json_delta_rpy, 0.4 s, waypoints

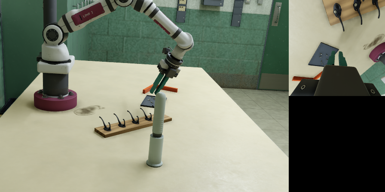R 401 -6 842, -38 22 -90, -91 -27 32, 11. Camera 238 -1351 1252, 9 95 -31, 99 -7 8

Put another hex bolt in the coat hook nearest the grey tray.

{"arm": {"position": {"x": 0.5, "y": 63.9, "z": -12.8}, "rotation": {"roll": 19.2, "pitch": -2.9, "yaw": 20.7}}}
